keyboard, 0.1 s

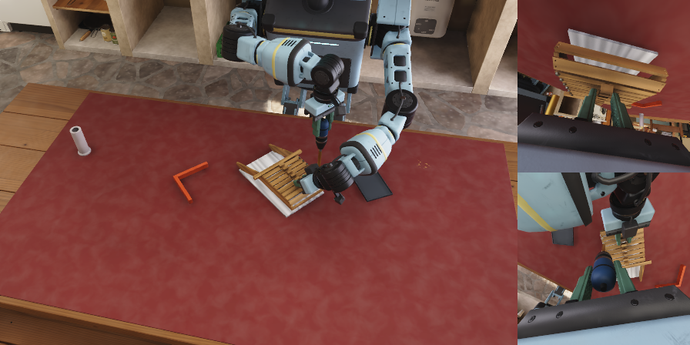R 160 956 1045, 0 100 0, -80 0 -60, 36. L 102 1139 1002, -43 70 56, -80 0 -60, 27. Base. Camera 1241, -2 74 67, 100 3 0

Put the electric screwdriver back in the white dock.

R> x10 L> z5
